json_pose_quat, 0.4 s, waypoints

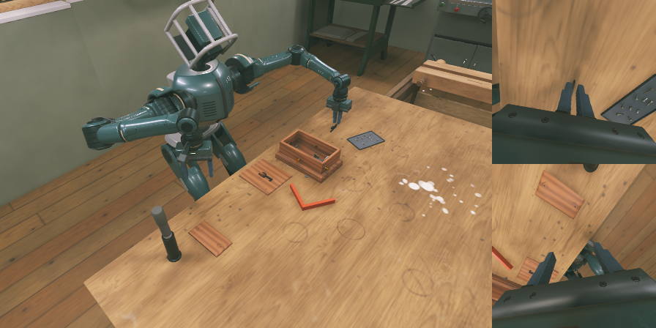R 371 -331 202, 0 0 -100, -71 -71 0, 73. L 432 486 35, 4 0 -100, 99 11 4, 10. Base. Camera 1054 -771 905, -55 53 -65, 72 69 -5
{"right": {"position": [0.371, -0.331, 0.202], "rotation": [0.001, 0.924, -0.382, 0.002], "gripper": 0.073}, "left": {"position": [0.432, 0.486, 0.035], "rotation": [0.014, 0.668, 0.744, 0.011], "gripper": 0.010}, "base": [0.000, 0.000, 0.000]}

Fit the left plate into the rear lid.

{"left": {"position": [0.432, 0.485, 0.015]}}
